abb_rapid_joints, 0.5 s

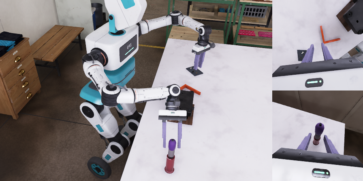R joints 92 41 -97 87 -131 100 -70, 595 -393 914, 30 -64 -71, -91 -43 0, 56. L joints 100 54 -93 90 -82 95 14, 491 309 928, -3 -3 -100, -39 -92 4, 34. Torso joints 301. Base. Camera 853 -1211 1883, -38 70 -61, 88 48 0
T_ROB_R: MoveAbsJ [91.5,40.9,-97.3,87.4,-130.6,100.3,-70.3], vmax, fine, tool0;
T_ROB_R: g_MoveTo 56.3;
T_ROB_L: MoveAbsJ [99.7,53.6,-92.7,90.0,-81.9,95.5,13.8], vmax, fine, tool0;
T_ROB_L: g_MoveTo 34.3;
Set_torso [300.6];
Set_base [0.0,0.0,0.0];

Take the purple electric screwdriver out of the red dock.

T_ROB_R: MoveAbsJ [89.2,41.7,-98.5,83.5,-132.3,95.4,-71.7], vmax, fine, tool0;
T_ROB_R: g_MoveTo 16.3;
T_ROB_L: MoveAbsJ [99.7,53.7,-92.7,90.1,-81.9,95.4,13.8], vmax, fine, tool0;
